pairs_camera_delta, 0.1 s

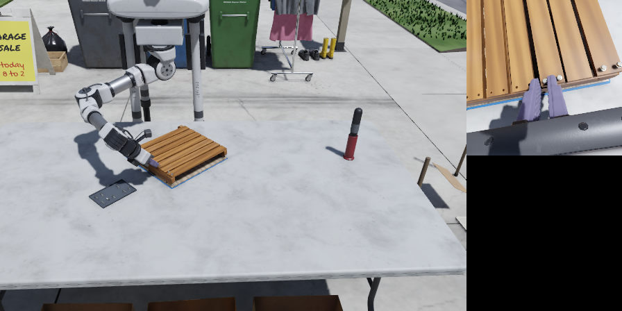R -312 30 1594, 43 39 82, 72 39 -57, 11. Base. Camera 1727, 2 -84 -54

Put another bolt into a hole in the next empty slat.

position x=-1 y=+0 z=-1 rotation rx=+0.0 ry=+0.1 rz=+0.7 | base forward=+0 left=+0 turn_left=+0.0
